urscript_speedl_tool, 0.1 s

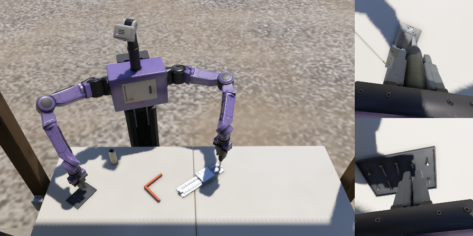R -562 1445 930, 7 100 -5, 55 0 84, 8. L 230 1320 1056, 1 100 1, 72 0 -69, 29. Base. Camera 1486, -1 70 72, 100 2 0

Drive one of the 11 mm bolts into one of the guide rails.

speedl(in_tool([0.000, 0.000, 0.000, 0.00, 0.00, 0.00]), a=5) # right
rq_move(231) # right
speedl(in_tool([0.001, 0.000, 0.006, 0.00, 0.00, 0.00]), a=5) # left
rq_move(254) # left
set_base([0.000, 0.000, 0.00])
